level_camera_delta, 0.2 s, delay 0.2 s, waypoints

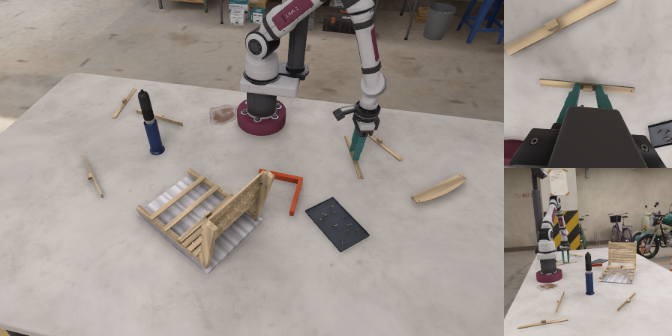R 315 745 821, -1 100 1, 4 1 -100, 30. Camera 765, 0 70 71, 100 1 0

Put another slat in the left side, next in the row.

R500502500499501500500
